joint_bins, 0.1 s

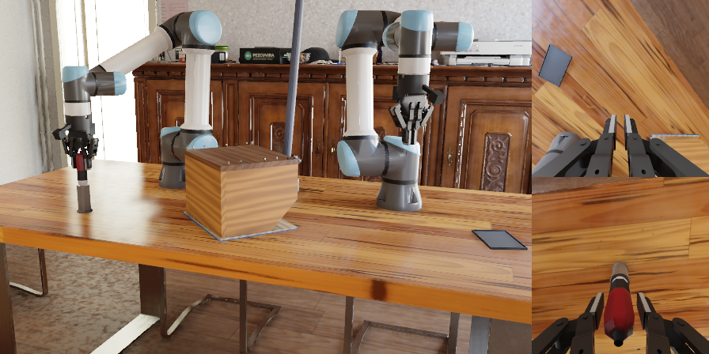R joints -30 -3 122 119 90 -25, 494 -518 161, 1 0 -100, -10 -99 0, 46. L joints -26 -12 107 96 90 22, 482 480 301, 0 0 -100, 75 -67 0, 10. Camera 1868 602 491, -92 -33 -22, -34 94 0

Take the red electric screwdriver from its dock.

128 128 128 128 128 128 18 128 128 128 128 128 128 31
